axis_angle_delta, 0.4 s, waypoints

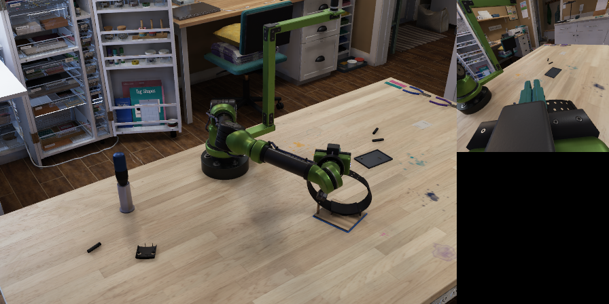R 419 101 994, -65 74 -19, 75 66 0, 6. Camera 1307 -844 1757, -72 47 -52, 56 83 -3

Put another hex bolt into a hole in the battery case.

position: 0.0 0.0 -0.8; rotation: -0.92 0.38 -0.06 0.2; gripper: 0.0
